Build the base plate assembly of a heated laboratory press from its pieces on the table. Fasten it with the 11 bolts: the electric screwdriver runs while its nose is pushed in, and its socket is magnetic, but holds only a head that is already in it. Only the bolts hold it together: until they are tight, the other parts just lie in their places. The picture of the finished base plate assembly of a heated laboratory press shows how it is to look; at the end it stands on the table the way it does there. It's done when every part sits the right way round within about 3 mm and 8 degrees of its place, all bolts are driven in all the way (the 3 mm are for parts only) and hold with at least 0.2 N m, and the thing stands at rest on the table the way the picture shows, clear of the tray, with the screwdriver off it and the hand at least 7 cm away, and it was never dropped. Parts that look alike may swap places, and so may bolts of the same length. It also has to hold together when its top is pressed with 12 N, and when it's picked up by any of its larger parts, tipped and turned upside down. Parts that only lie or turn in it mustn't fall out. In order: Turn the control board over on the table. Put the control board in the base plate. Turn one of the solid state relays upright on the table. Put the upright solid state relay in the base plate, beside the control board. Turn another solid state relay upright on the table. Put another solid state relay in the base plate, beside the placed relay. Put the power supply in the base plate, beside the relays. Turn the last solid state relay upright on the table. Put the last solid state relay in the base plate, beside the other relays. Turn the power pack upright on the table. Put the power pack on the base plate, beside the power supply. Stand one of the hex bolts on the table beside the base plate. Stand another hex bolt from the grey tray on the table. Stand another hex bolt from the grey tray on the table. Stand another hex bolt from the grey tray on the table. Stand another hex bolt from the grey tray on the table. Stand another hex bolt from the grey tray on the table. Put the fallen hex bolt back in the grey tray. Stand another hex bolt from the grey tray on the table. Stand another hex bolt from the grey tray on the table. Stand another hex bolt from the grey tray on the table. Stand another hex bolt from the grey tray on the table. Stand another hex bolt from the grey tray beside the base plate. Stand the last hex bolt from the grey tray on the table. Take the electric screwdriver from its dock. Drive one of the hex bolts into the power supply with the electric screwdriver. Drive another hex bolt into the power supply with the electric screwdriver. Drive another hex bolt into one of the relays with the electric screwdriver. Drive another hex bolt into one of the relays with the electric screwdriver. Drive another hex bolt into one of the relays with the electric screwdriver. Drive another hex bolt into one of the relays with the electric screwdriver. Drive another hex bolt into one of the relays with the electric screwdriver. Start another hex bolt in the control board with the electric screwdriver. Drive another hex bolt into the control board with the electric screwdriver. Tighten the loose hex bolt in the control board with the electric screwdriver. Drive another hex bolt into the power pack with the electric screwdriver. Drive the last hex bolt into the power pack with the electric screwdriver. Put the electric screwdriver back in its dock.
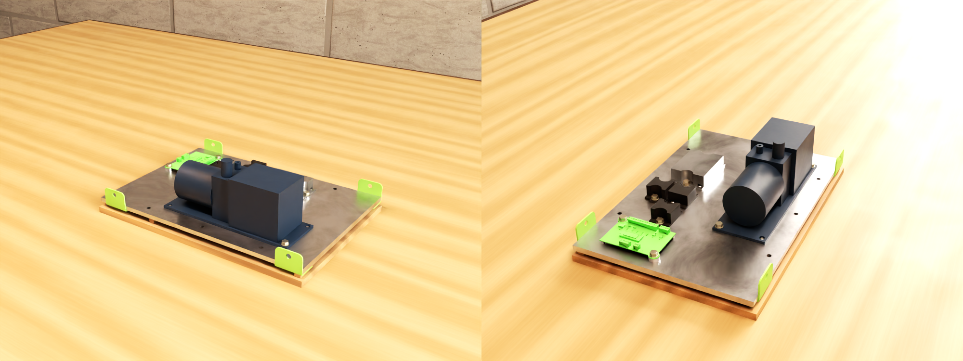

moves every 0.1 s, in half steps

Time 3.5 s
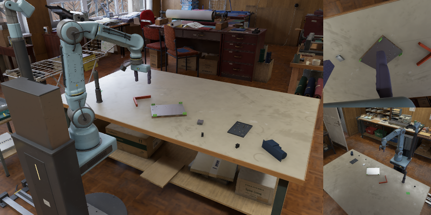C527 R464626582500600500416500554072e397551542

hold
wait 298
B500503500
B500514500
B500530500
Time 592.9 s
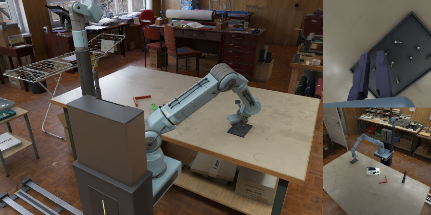C527 R602691569478582553593500538011e563597503

R551500454526482512500
R551502452526482512500
R542504457522484513500
R531506468514490510500
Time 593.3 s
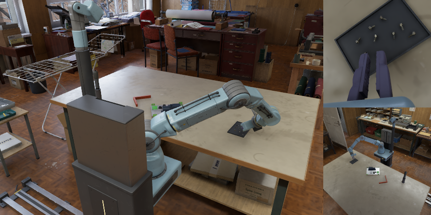C527 R613691559464568564587500550011e573612492

R517504483508494506500
R506502494505496502500
R502502499
hold
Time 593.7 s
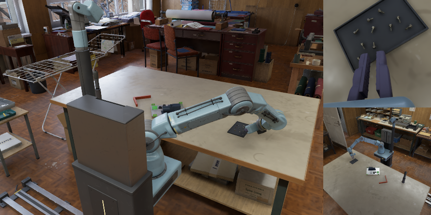C527 R615692557460564565585500552011e575617490

hold
hold
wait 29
R498504505
R493508511
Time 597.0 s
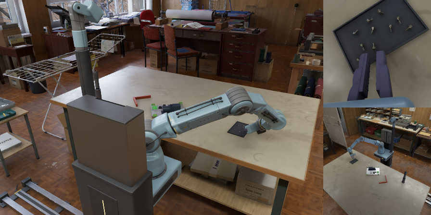C527 R615692558460564565585500552011e575617490

R489512517
R488514519e503508503
R489516517
R493514509
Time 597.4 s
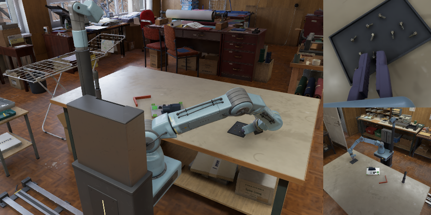C527 R613695561460564565585500552011e575618491

R496510506
R499508503
hold
hold
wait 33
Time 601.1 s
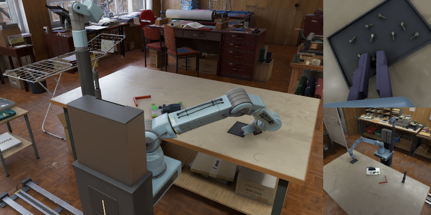C527 R612696562460564565585500552011e575619491

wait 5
R500502500500500500494
R500502500500500500494
R500502500500500500490
hold
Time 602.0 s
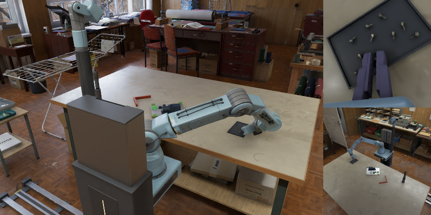C527 R612696562460564565585500552006e575619491

hold
hold
R500500500
R498496501498498501500
R492488503497496499500
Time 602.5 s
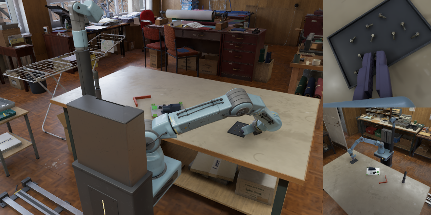C527 R612696562459564565585500553006e575619492

R484482508494492496500
R471480515488488491500
R457484522483482489500
R447488525483476487500
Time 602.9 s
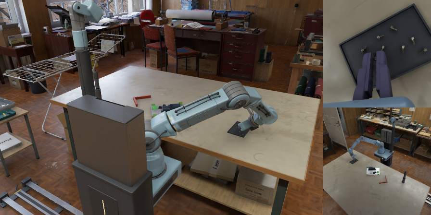C527 R606692565458571556580500560006e572611497

R446492526482474485500
R446496526481474483500
R444496527481474483500
R446498526481474483500
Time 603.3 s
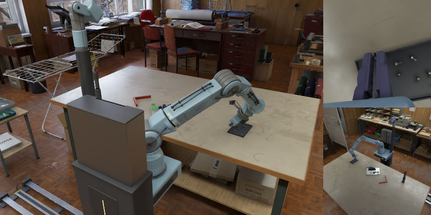C527 R594691570458583537566501575006e565602508

R447498525483476483500
R448500527484476480500
R448500527486474479500e462470543
R446500528486474479500
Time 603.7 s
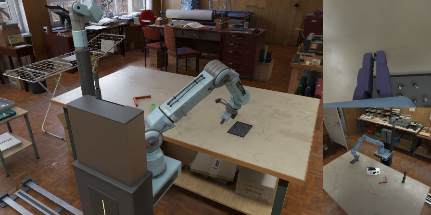C527 R582691576465592519551502586006e557595518

R448500527488476479500
R448500527488476479500
R449500529490474478500
R449500531492474477500
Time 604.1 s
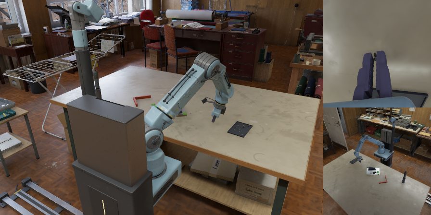C527 R571691582478597505534502594006e546589529

R449500531492474477500
R449502529492476477500
R449502529494476477500
R449502531496474476500
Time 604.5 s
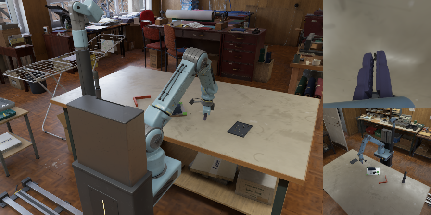C527 R560692589495600497516503599006e534585538

R452502532498474475500
R450502533498474475500
R450502533498474475500e437492533
R450502533500476477500
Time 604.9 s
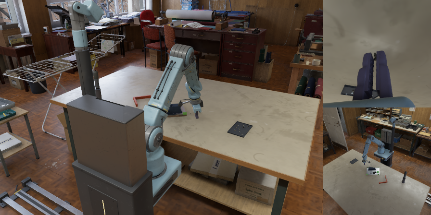C527 R549692596515599496496504600006e520582546

R451506530502476476500
R449506531502476476500
R451508530503476478500
R458510526504478482500
